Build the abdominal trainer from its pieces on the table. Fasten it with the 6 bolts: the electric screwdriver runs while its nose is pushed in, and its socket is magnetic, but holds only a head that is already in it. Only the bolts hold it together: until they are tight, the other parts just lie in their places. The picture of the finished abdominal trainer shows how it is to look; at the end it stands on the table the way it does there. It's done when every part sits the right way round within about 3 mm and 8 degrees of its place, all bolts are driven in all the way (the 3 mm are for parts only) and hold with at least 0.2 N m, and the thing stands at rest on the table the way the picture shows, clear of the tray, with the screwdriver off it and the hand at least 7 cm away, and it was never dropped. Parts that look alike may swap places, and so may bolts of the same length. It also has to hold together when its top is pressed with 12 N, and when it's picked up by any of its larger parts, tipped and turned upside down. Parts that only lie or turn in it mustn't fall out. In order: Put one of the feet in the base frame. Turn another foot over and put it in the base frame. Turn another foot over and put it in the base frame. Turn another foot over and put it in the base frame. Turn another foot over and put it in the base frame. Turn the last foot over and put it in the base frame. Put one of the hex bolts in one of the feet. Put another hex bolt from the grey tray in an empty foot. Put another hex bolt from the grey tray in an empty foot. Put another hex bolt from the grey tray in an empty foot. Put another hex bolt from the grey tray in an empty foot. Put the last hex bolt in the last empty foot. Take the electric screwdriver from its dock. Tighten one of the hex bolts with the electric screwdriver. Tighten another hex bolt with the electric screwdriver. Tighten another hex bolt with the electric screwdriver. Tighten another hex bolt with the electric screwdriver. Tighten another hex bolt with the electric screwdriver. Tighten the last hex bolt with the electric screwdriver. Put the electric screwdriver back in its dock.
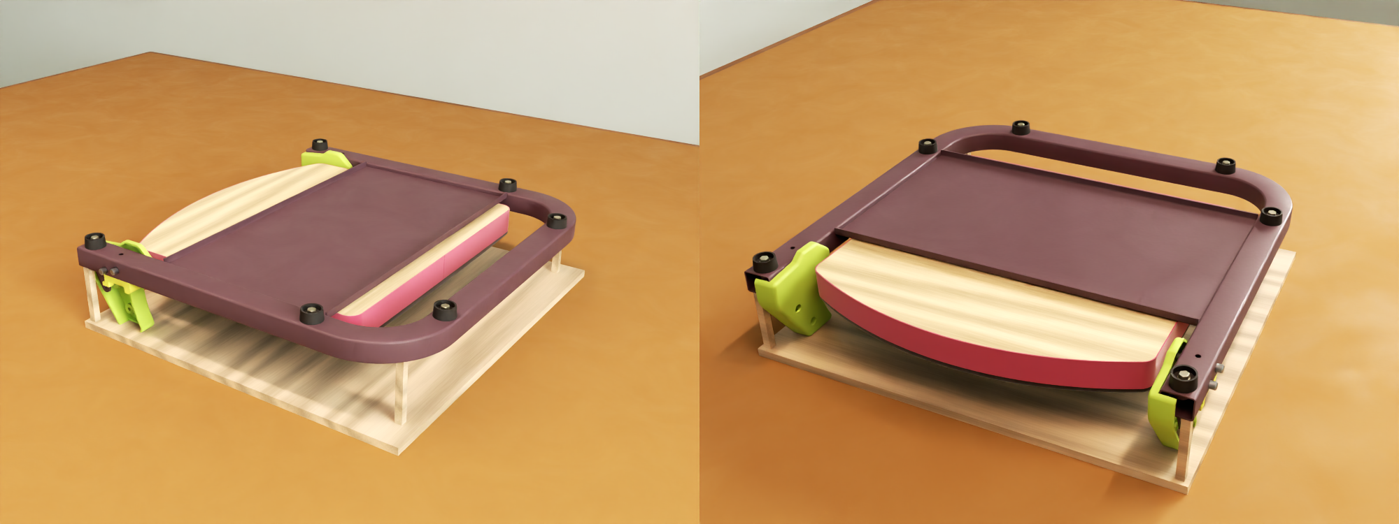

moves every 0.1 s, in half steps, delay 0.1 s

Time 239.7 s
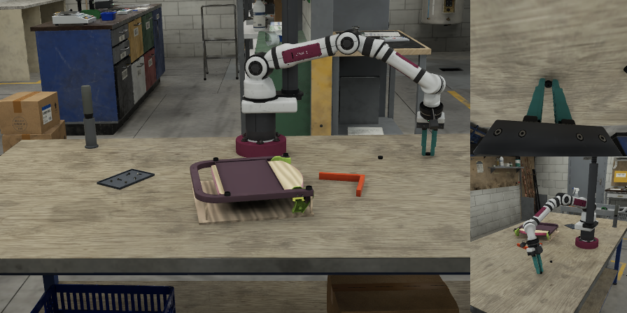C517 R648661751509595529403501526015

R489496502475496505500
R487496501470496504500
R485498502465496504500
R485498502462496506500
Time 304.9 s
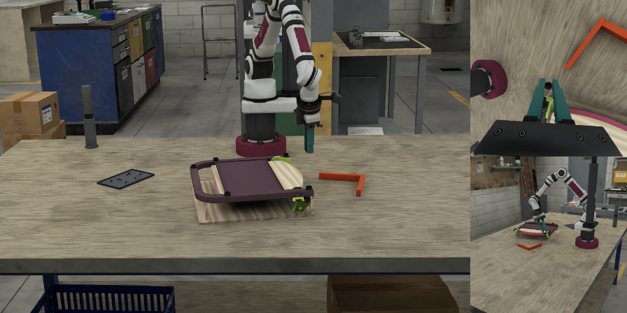C517 R546641705506591542519540410015

R435492443505528476500
R438492441502528476500
R440490440500528477500
R440488440499530475500
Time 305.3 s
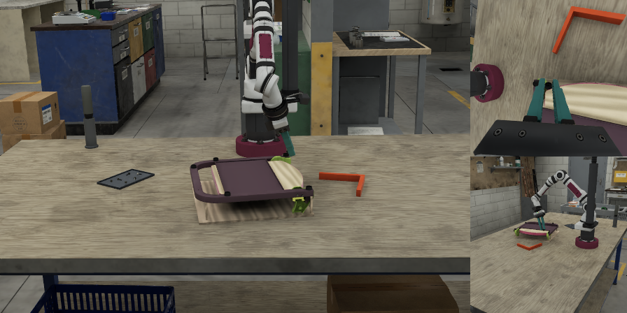C517 R533639694530586542507542409015

R437490439497530474500
R437492439492528475500
R439494438490528476500
R439492438489528477500
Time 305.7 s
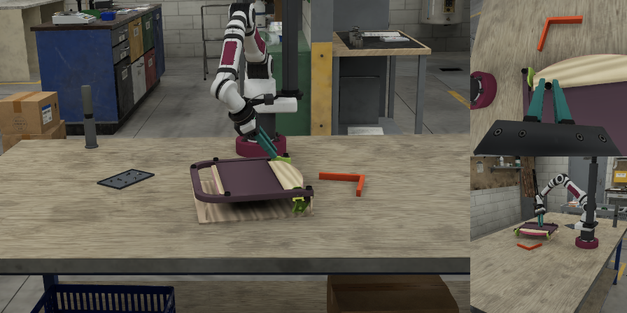C517 R521637681553579531496540408015

R438492441486530476500
R439494443484530477500
R437496444482530478500
R436496442481528479500
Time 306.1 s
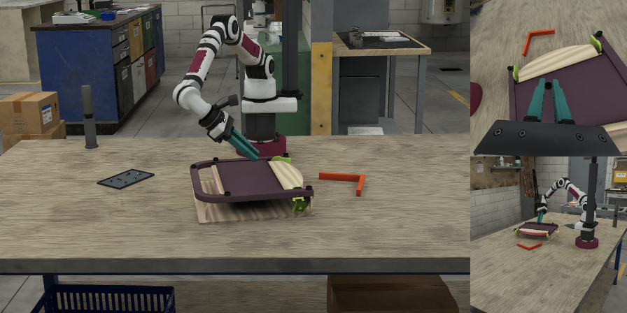C517 R509635669571569512483534407015

R434496441479528480500
R435496443478530483500
R436500445477530484500
R437502444476530486500
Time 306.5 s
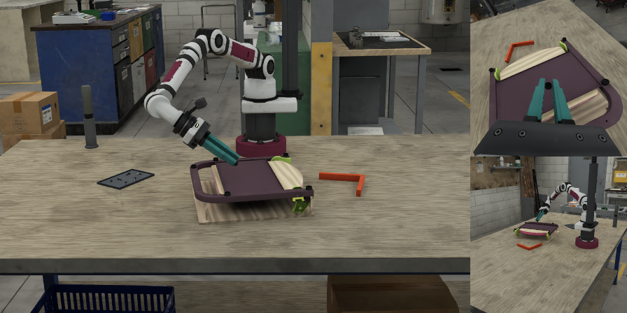C517 R496634657580558488469524408015

R441504442474530487500
R443504443475530489500
R444504447476528491500
R448506454478524494500
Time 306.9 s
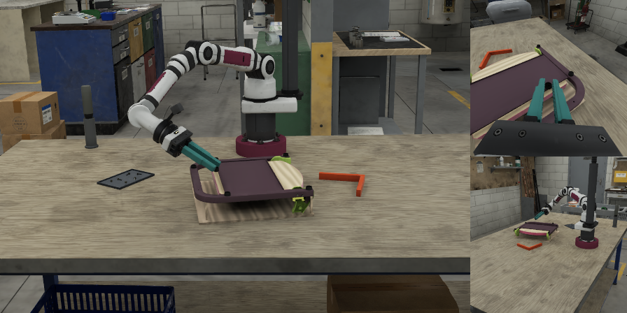C517 R484634645581547463453513413015

R459512461482520497500
R469516467485518497500
R482522478489512497500
R490522487495508499500
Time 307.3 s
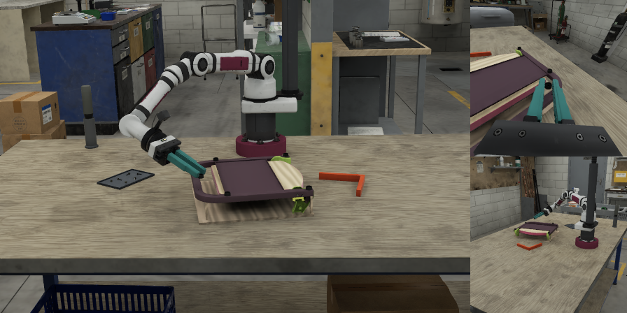C517 R475636636576538447442504419015

R497516495
R499506498498502501500
hold
hold
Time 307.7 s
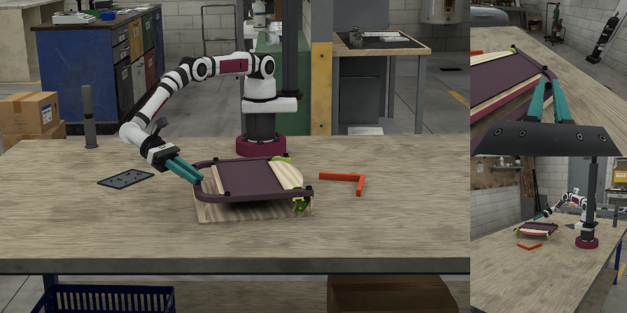C517 R474639635574536444439502421015

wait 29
R500502500
R502506499
R502508496
R502508496
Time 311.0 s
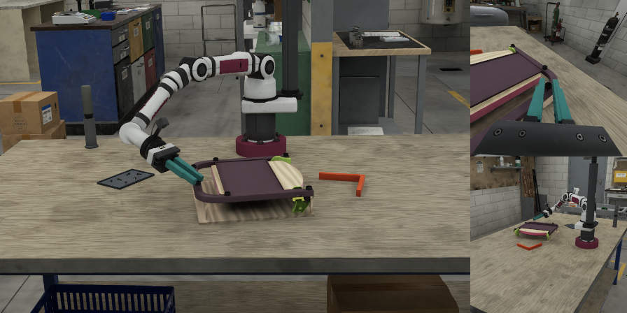C517 R474639635574536443439502421015

R502510499
R500510500
R500508500
R501508502
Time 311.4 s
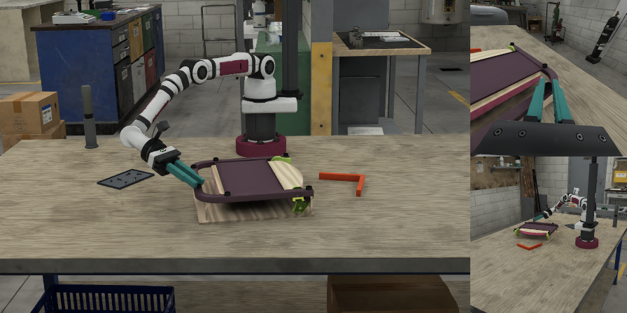C517 R474641634574536444439502421015

R501506502
R500504500
R500504500
R502504499
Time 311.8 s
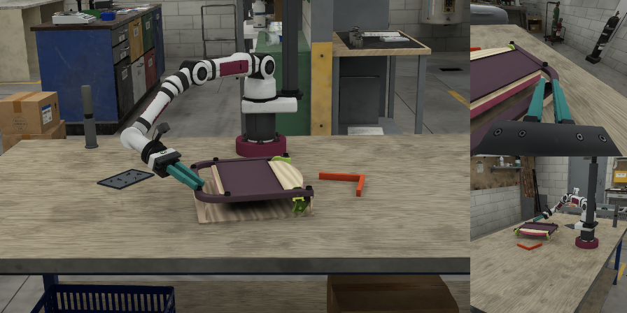C517 R474643635574536443439501421015

R502504499
R500500500
hold
hold
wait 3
